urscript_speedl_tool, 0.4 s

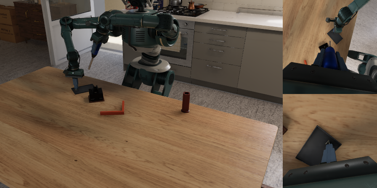R -432 769 1646, 0 100 -1, -98 0 18, 0. L -260 471 1499, -38 88 27, 45 -8 89, 35. Base. Camera 1551, 0 45 89, 100 0 0

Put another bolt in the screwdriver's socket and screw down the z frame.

speedl(in_tool([-0.001, 0.000, 0.000, 0.00, 0.00, 0.00]), a=5) # right
rq_move(255) # right
speedl(in_tool([0.000, 0.000, 0.000, 0.00, 0.00, 0.00]), a=5) # left
rq_move(255) # left
set_base([0.000, 0.000, 0.000])
